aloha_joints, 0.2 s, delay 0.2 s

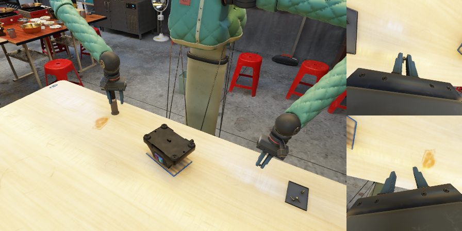R joints 90 44 -120 119 -106 64 49, 614 -163 182, 0 0 -100, 50 -87 0, 46. L joints 72 83 -115 111 -107 34 38, 544 548 74, 22 -20 -96, 7 -97 22, 11. Torso joints 853. Camera 1282 542 797, -70 -40 -60, -50 86 2
[1.264, 1.456, -2.011, 1.930, -1.872, 0.598, 0.668, 0.10, 1.572, 0.765, -2.100, 2.073, -1.854, 1.109, 0.852, 0.41, 0.853]

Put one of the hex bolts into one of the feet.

[1.204, 1.445, -1.999, 2.086, -2.330, 0.442, 0.976, 0.00, 1.577, 0.766, -2.098, 2.076, -1.849, 1.113, 0.852, 0.42, 0.849]
